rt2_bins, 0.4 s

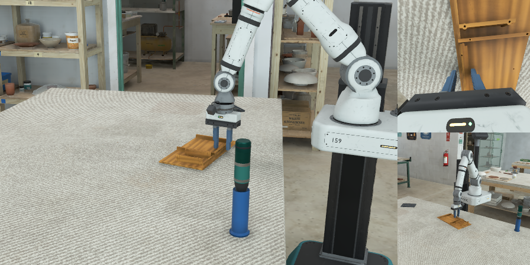R 199 -416 785, 1 0 -100, -5 -100 0, 34. Base. Camera 1741 105 1335, -89 -35 -30, -37 93 1

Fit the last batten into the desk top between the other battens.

0 128 128 127 128 128 128 195 128 128 128
